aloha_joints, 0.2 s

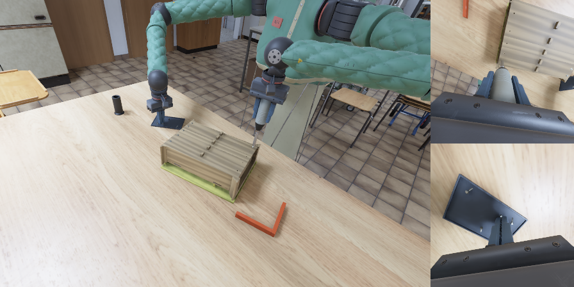R joints 75 40 -103 104 -108 72 -30, 708 -136 16, 0 0 -100, 99 15 0, 2. L joints 89 72 -97 139 82 -84 -85, 513 303 241, 2 -1 -100, 48 -88 1, 37. Torso joints 727. Base. Camera 1028 725 621, -48 -61 -63, -83 55 9
[1.545, 1.257, -1.701, 2.420, 1.431, -1.465, -1.477, 0.34, 1.312, 0.695, -1.793, 1.816, -1.883, 1.248, -0.525, 0.01, 0.727, 0.000, 0.000, 0.000]

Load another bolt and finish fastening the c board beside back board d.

[1.545, 1.246, -1.701, 2.423, 1.424, -1.476, -1.463, 0.24, 1.312, 0.695, -1.793, 1.816, -1.883, 1.248, -0.525, 0.00, 0.728, 0.000, 0.000, 0.000]
